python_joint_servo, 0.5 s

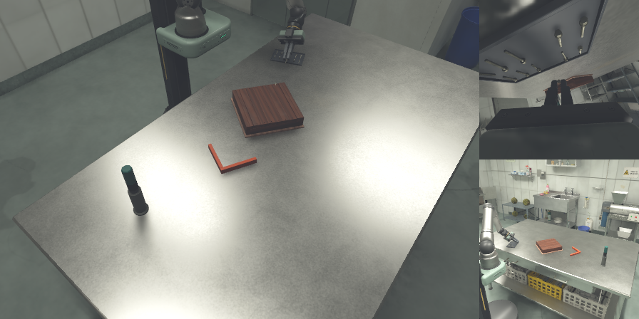R joints -43 45 -9 106 -56 63 -16, 515 129 41, 32 -77 -55, 94 21 25, 6. Torso joints 429. Base. Camera 1252 -1091 933, -42 51 -75, 77 64 0
arm.servo_j([-0.757, 0.793, -0.151, 1.850, -0.983, 1.102, -0.271])
arm.gripper.move(0.006)
torso.move(0.429)
base.move(0.000, 0.000, 0.000)

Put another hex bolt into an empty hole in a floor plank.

arm.servo_j([-0.484, 0.528, -0.227, 2.050, -0.934, 0.585, 0.004])
